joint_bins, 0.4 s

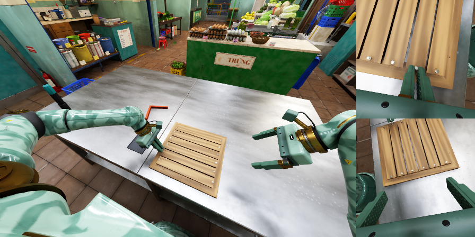R joints 44 27 -19 113 125 -134 12, 461 -136 192, 1 59 -81, 100 -3 -1, 110. L joints 55 67 -70 114 108 -66 -35, 401 226 50, 0 -51 -86, -100 0 0, 6. Torso joints 285. Base. Head 23 46. Camera 162 32 561, 64 27 -72, 39 -92 0

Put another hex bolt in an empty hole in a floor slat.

128 128 128 128 128 128 128 254 127 127 128 127 127 129 127 0 128 128 128 128 128 128
